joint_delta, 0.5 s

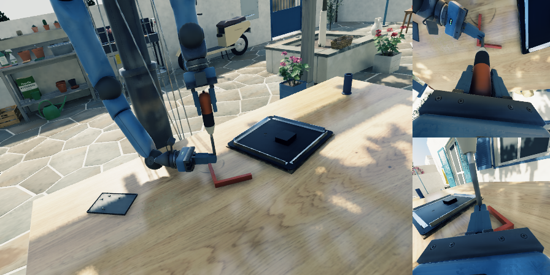R joints -16 8 37 137 -54 28, 496 36 834, 64 77 0, 77 -64 1, 2. L joints -23 12 112 -2 -106 0, 509 41 1024, 29 -9 -95, 37 93 3, 39. Torso joints 776. Base. Camera 1183 -272 1342, -80 35 -49, 47 87 -16

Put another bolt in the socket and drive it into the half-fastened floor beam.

R498498506498507504508 L502499502504501500491 B500500500
